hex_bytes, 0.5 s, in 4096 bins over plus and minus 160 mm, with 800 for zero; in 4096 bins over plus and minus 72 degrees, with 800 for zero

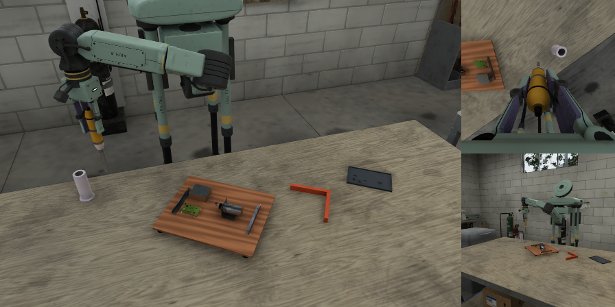R -401 499 843, 1 100 1, -91 0 40, 29. Base. Camera 779, -1 58 81, 100 1 0

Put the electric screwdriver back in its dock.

997BBC8AE800800800FFF800800800
